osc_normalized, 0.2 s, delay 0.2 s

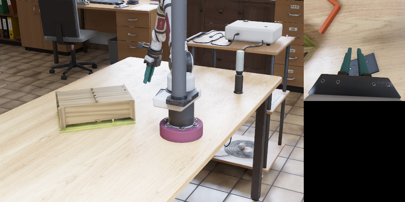R 347 -333 835, 31 -5 -95, -18 -98 0, 17. Camera -715 1460 1517, 47 -81 -35, -87 -49 -2

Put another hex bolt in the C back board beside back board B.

[-0.095, -0.107, -0.068, 0.062, 0.143, -0.164, 0.58]
